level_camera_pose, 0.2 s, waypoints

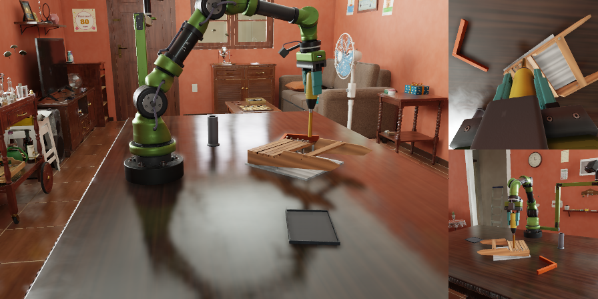R 281 161 1284, 12 99 3, 36 -1 -93, 37. Camera 382, 0 27 96, 100 2 0
R570540571512599503536499407037

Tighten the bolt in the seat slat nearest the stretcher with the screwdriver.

R569541571512599504536499407027
